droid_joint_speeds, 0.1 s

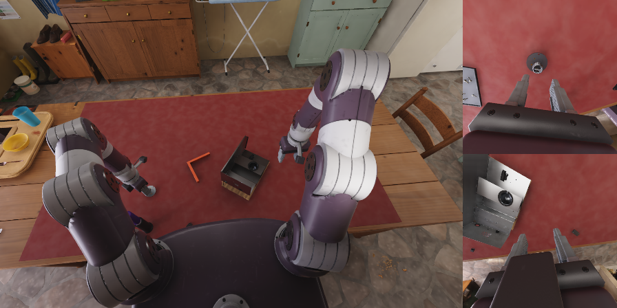R joints 17 36 8 117 -1 19 -16, 401 -293 1009, 2 -1 -100, -1 -100 1, 55. L joints 24 55 30 82 1 13 116, 412 346 847, 0 0 -100, -63 -77 0, 44. Torso joints 837. Base. Camera 12 -9 1699, 53 -7 -84, -13 -99 0

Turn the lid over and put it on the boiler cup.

[0.00, 0.00, 0.00, 0.00, -0.01, 0.00, 0.01, 0.42, 0.00, 0.00, 0.02, 0.00, 0.09, -0.05, -0.09, 0.54, 0.000, 0.000, 0.000, 0.00]
